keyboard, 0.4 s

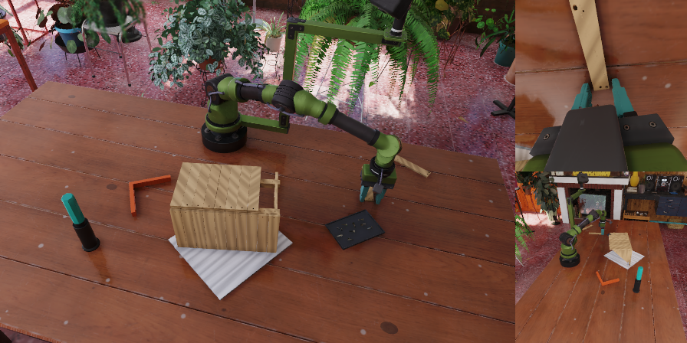R 380 871 787, 0 100 1, 99 1 -14, 39. Camera 887, 2 70 72, 100 -2 0

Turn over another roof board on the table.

> f1 s1 q1 x17
